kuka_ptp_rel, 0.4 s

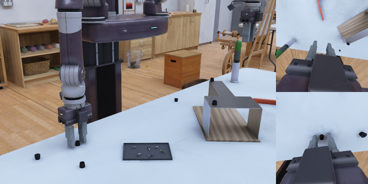R joints 48 45 62 71 2 3 -50, 262 -414 775, 0 0 -100, 1 -100 0, 35. L joints 27 29 17 96 0 38 -26, 429 373 1041, 1 0 -100, 1 -100 0, 34. Torso joints 811. Base. Camera 1001 -878 1231, -67 67 -32, 71 71 1

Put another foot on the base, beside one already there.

R: PTP_REL {A1 -0.13, A2 0.39, A3 -0.65, A4 0.12, A5 -1.33, A6 0.41, A7 1.35}
R: GRIP(0.0)
